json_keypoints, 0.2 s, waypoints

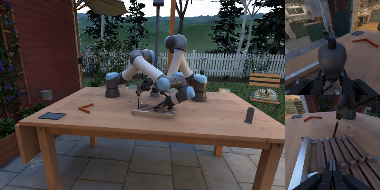R 440 32 47, -32 -79 -53, -93 37 0, 0. L 343 -111 138, 76 -50 -41, -59 -80 -14, 29. Camera 1563 51 470, -95 -11 -28, -12 99 1
{"right": {"points": [478.7, 126.1, 110.0, 449.6, 27.9, 46.6, 431.1, 35.4, 46.6]}, "left": {"points": [250.9, -51.3, 187.2, 328.3, -130.3, 134.7, 357.0, -91.6, 141.3]}}

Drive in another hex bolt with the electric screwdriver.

{"right": {"points": [478.3, 126.0, 106.8, 449.1, 28.3, 42.6, 430.6, 35.9, 42.7]}, "left": {"points": [256.6, -50.5, 190.3, 340.7, -118.1, 136.7, 352.6, -102.2, 139.1]}}
